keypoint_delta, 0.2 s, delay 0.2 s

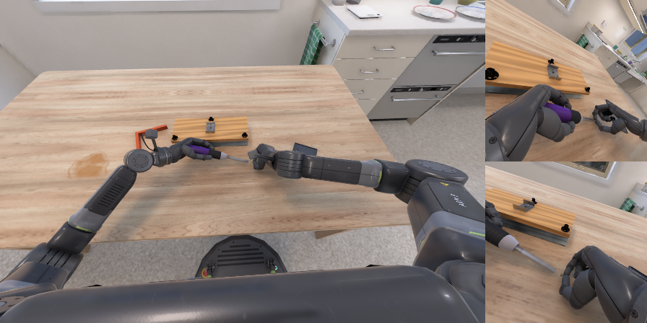R 50 554 341, -37 93 3, 4 -1 100, 0, tips 18 39 106, 19 51 108, 7 44 66, -10 41 59, -21 41 54. L -118 491 344, 92 37 -11, -3 -22 -98, 23, tips 15 -28 124, 23 -66 125, 6 -66 124, -10 -43 56, -22 -41 51. Base. Head -3 53. Camera 556, 0 85 53, 100 -1 0

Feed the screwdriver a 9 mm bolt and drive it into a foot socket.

R499502499500501496500500505t500502499i500497499m500500500r500499500l500500500 L503512501501500513501492485t502479493i498511496m500509497r500501500l500500500 B500500500
